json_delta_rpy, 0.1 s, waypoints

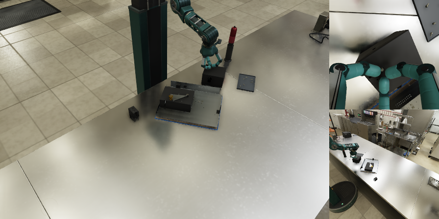R 417 14 82, 21 12 -97, 85 -52 12, 11, tips 0 -16 136, 10 6 134, -12 7 135. Base. Camera 1154 -1002 932, -54 48 -69, 67 74 0

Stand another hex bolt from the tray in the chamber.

{"arm": {"position": {"x": -4.8, "y": -2.4, "z": 15.9}, "rotation": {"roll": -0.1, "pitch": 0.0, "yaw": -0.2}, "thumb": {"thumb_x": 0.0, "thumb_y": 0.3, "thumb_z": -0.4}, "index": {"index_x": 2.0, "index_y": 1.0, "index_z": 2.0}, "middle": {"middle_x": 0.0, "middle_y": 0.0, "middle_z": 1.0}}, "base": {"forward": 0.4, "left": 0.0, "turn_left": 0.0}}
